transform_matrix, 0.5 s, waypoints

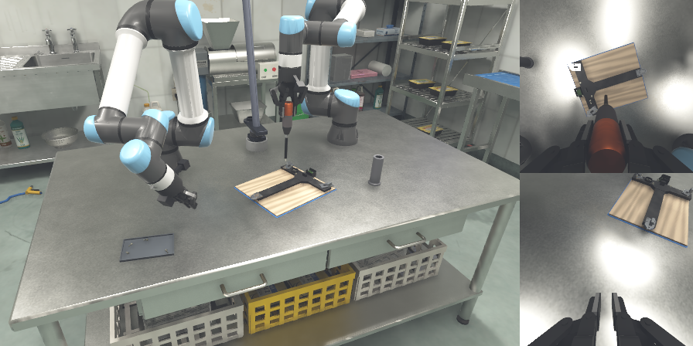R 472 -396 73, -31 48 -82, 74 67 11, 15. L 352 -12 294, 2 -1 -100, 0 -100 1, 35. Camera 1451 -521 700, -82 31 -48, 35 94 0
right matrix: -0.600 0.737 -0.312 0.472 0.571 0.667 0.479 -0.396 0.561 0.109 -0.821 0.073; gripper: 0.015
left matrix: 1.000 0.004 0.017 0.352 0.004 -1.000 -0.014 -0.012 0.017 0.014 -1.000 0.294; gripper: 0.035

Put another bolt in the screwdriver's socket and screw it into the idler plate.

right matrix: -0.675 0.738 0.010 0.508 0.737 0.674 0.045 -0.502 0.027 0.038 -0.999 0.061; gripper: 0.009
left matrix: 1.000 0.005 0.017 0.326 0.005 -1.000 -0.005 0.085 0.017 0.005 -1.000 0.293; gripper: 0.000
